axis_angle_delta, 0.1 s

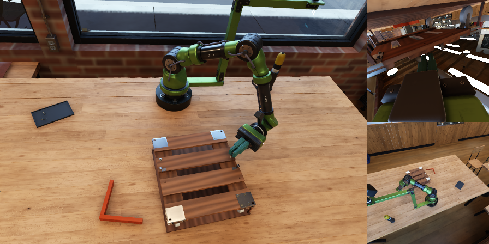R 386 173 100, 59 -81 -4, 81 59 0, 6. Camera 837 -120 778, -66 14 -74, 12 99 8

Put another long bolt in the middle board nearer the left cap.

position: 0.0 0.0 0.0; gripper: 0.0
